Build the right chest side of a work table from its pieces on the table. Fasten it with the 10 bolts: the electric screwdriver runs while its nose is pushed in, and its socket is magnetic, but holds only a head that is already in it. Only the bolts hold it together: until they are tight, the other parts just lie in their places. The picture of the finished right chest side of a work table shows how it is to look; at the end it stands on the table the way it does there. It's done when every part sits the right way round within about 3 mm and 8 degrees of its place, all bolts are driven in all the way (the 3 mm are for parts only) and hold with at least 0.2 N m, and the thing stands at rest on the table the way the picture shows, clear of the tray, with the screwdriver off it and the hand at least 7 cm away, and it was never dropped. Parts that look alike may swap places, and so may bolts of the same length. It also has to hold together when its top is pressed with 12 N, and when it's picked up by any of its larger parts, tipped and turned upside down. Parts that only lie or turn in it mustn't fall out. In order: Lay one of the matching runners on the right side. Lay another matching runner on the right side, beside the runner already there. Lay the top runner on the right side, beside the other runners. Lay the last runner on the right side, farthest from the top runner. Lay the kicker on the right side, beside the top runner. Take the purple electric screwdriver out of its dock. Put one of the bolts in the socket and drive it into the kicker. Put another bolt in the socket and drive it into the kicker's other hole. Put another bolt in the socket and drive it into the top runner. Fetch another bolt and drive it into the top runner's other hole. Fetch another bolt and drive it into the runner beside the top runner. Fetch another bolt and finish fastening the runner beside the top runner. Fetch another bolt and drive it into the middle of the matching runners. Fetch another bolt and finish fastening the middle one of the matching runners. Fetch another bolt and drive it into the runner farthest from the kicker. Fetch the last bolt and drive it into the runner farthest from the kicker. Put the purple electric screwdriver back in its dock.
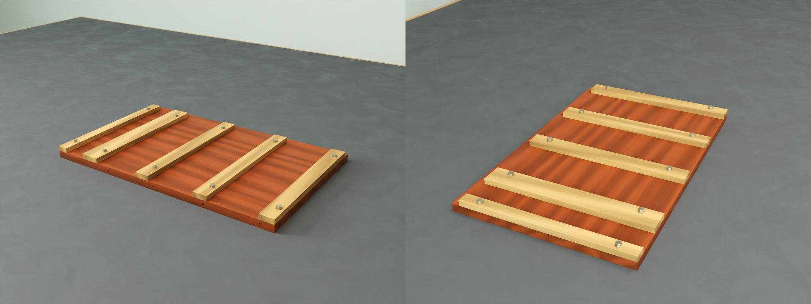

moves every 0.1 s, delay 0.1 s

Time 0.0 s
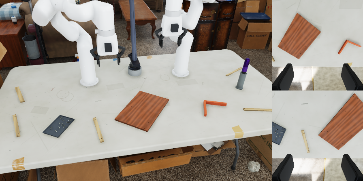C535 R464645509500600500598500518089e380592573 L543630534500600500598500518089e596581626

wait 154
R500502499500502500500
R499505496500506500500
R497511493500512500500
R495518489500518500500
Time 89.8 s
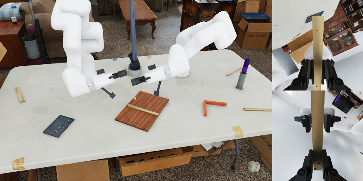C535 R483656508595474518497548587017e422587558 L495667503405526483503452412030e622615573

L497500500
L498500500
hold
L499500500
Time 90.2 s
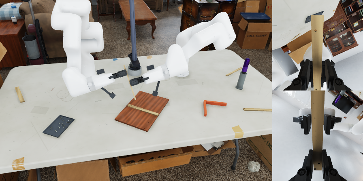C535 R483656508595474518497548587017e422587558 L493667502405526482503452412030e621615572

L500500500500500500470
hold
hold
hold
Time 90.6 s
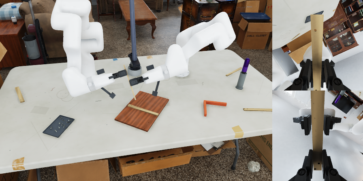C535 R483656508595474518497548587017e422587558 L493667503405526483503452412019e621615572

hold
hold
hold
hold
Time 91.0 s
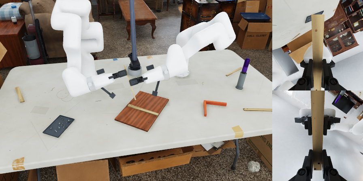C535 R483656508595474518497548587017e422587558 L493667503405526483503452412017e621615572

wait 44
R500500500500500500517
hold
hold
hold
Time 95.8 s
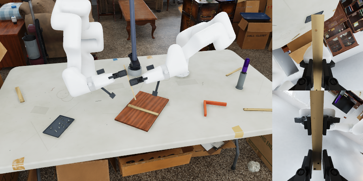C535 R483656508595474518497548587028e422587558 L493667502405526482503452412017e621615572

hold
hold
hold
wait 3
R498501500 L501500500500500499500
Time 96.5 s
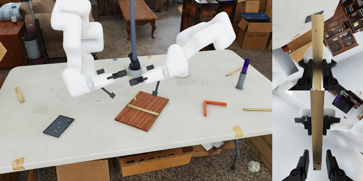C535 R483656508595474518497548587034e422587558 L493667503405526483503452412017e621615572

R492503498 L506500502500500498500
R483505497499500502540e500502496 L513501504500500495500
R472507498498501504540 L517509508501500487500
R461510499496501507540 L519518513502501479500
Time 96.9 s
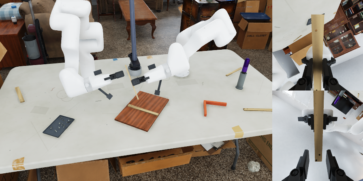C535 R476658508596477518496549587042e421588557 L498669504408535482499453412017e618606578

R452513502494500511540 L518526518503502474500
R448513506492500514539 L519531517503502470500
R446514510491500516500 L518533519504503468500
R448514512492499516500 L518533519504503468500
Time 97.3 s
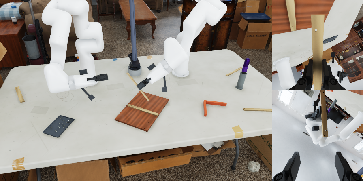C535 R457663510598494517489556582073e417586560 L505679511426566487480460411017e601590590

R447515512492499516500 L518532517504503468500
R449515513492498516500 L517532515504502469500
R447515514491498516500 L516533515504503469500
R447514514491498516500 L513534513504504470500e493508478
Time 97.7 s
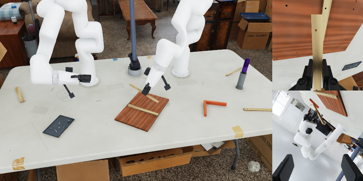C535 R431671516596522517473561574089e411583568 L513696519469595496460483410017e580584596

R450513514492497516500 L510532509504503474500e498513469
R448513514492497517500 L508531507504502478500e500516466
R449513514492497517500 L503523504502501488500
R446514514492497517500 L500518502
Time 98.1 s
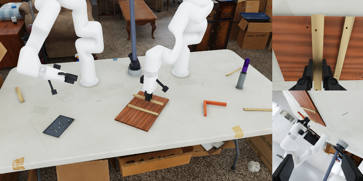C535 R409676523587546515456561566089e409582574 L517708522499600500454500411017e579589584

R448513514493496516500 L498512501
R448512514493496516500 L499508501500500500500
R447511513493496516500 L498503501
R445512514493496517500
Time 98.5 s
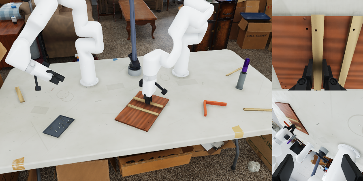C535 R390681528576564514442557558089e408581577 L517712522499600500454500411017e580591581

R446513514493496517500
R448513514493496517500
R448513513494495517500
R448513513494495517500
